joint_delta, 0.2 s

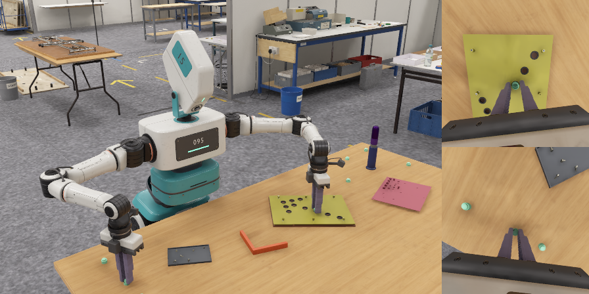R joints 77 83 -75 105 -91 91 -94, 391 -456 22, 0 0 -100, 91 42 0, 14. L joints 86 57 -84 95 -92 93 -82, 487 327 29, 1 1 -100, 87 -50 0, 26. Torso joints 216. Base. Camera 1469 -882 925, -74 56 -38, 61 79 -2

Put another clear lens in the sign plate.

R500500500500500499500486 L500501500501500500501508 B500500500
